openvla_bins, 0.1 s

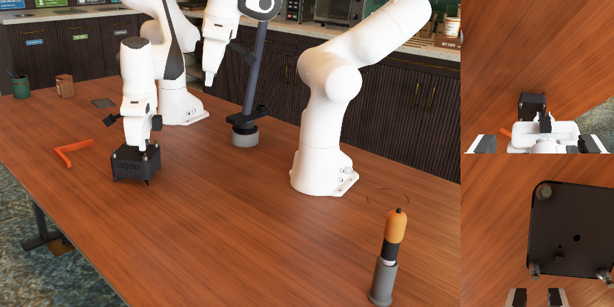R -242 -29 1162, -1 90 43, 6 -43 90, 20. L -50 -204 1088, -19 88 43, -8 43 -90, 80. Camera 1368, 1 -90 -43

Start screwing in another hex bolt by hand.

128 128 129 128 93 111 65 128 128 128 128 128 128 254
